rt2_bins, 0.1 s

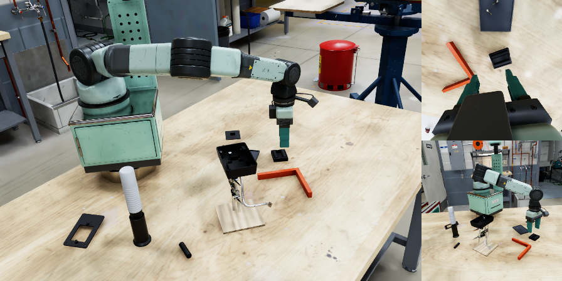R 72 525 91, 0 0 -100, -98 18 0, 60. Camera 1174 269 727, -87 2 -49, 7 99 -9

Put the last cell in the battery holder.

0 141 123 140 128 127 111 91
